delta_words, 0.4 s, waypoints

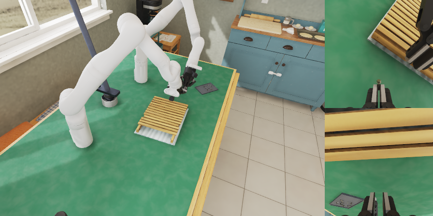R 145 788 1021, 23 82 53, -92 0 40, 11. L 197 811 1094, -23 80 -55, -92 -36 -15, 2. Camera 889, 4 67 74, 100 -5 0

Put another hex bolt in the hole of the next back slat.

L left 21 up 2 near 16 tipnear 12 cw 23 tipright 15 close 1
